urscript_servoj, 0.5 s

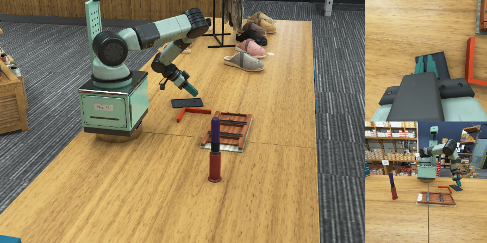R joints -35 78 47 118 49 -83 -32, 244 389 51, 68 22 -70, 31 -95 0, 10. Camera 688 -1697 901, -21 88 -43, 97 23 -1
servoj([-0.6106, 1.3539, 0.8265, 2.0673, 0.8598, -1.4549, -0.5532])
rq_move(228)

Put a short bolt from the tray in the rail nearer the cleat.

servoj([-0.6708, 1.3948, 0.7736, 2.0521, 0.7976, -1.5485, -0.4750])
